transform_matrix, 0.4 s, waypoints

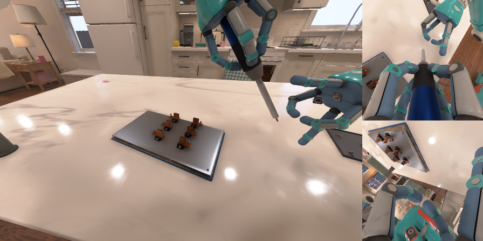R 391 -210 124, -17 80 -58, -98 -20 0, 6, tips 0 -10 109, 93 0 112, 0 9 108, -93 0 111. L 414 -89 233, -12 -60 -79, -4 -79 61, 23, tips 0 20 121, 17 0 122, 0 -17 121, -20 0 122. Base. Camera 166 7 261, 83 7 -56, 8 -100 0
right matrix: 0.118 -0.979 -0.166 0.391 -0.564 -0.204 0.800 -0.210 -0.817 0.000 -0.576 0.124; gripper: 0.006; thumb: 0.000 -0.010 0.109; index: 0.093 0.000 0.112; middle: 0.000 0.009 0.108; ring: -0.093 0.000 0.111
left matrix: 0.992 -0.043 -0.118 0.414 -0.107 -0.789 -0.605 -0.089 -0.067 0.613 -0.788 0.233; gripper: 0.023; thumb: 0.000 0.020 0.121; index: 0.017 0.000 0.122; middle: 0.000 -0.017 0.121; ring: -0.020 0.000 0.122
base: 0.000 0.000 0.000

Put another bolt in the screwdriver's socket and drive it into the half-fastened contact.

right matrix: -0.208 -0.966 -0.156 0.414 -0.658 0.020 0.752 -0.278 -0.723 0.260 -0.640 0.117; gripper: 0.012; thumb: 0.000 -0.012 0.111; index: 0.096 0.000 0.108; middle: 0.000 0.012 0.111; ring: -0.096 0.000 0.109
left matrix: 0.903 -0.420 -0.092 0.450 -0.419 -0.808 -0.414 -0.045 0.099 0.412 -0.906 0.237; gripper: 0.009; thumb: 0.000 -0.009 0.102; index: -0.022 -0.002 0.089; middle: -0.002 0.022 0.087; ring: 0.020 -0.002 0.090
